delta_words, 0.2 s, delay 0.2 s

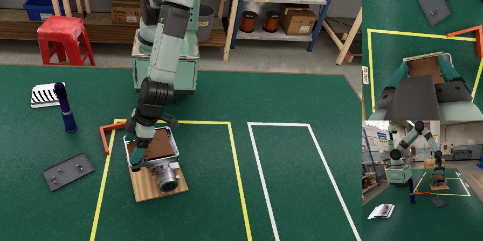R -115 725 616, -34 94 -10, -28 0 96, 81. Camera 869, 3 70 72, 100 -5 0

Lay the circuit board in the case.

R down 3 close 11
